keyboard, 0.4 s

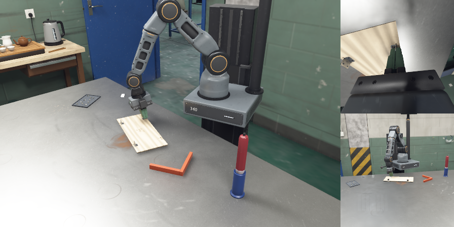R -135 682 1279, 19 98 -1, 89 -17 42, 0. Base. Camera 1477, -1 47 88, 100 2 0

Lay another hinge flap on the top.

> d2 f3 i1 j6
